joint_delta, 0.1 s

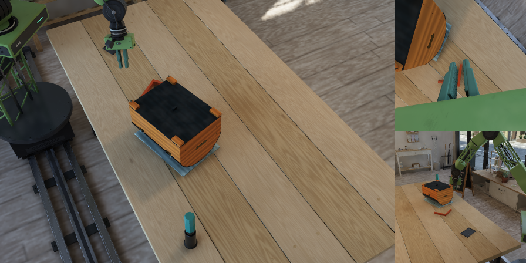R joints 11 34 108 -37 30 99, 826 -218 224, 15 -34 -93, -97 -22 -8, 14. Torso joints 617. Base. Camera 1478 -1359 1368, -18 61 -77, 96 28 -1

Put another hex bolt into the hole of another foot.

R491488526648492388500 B500500500
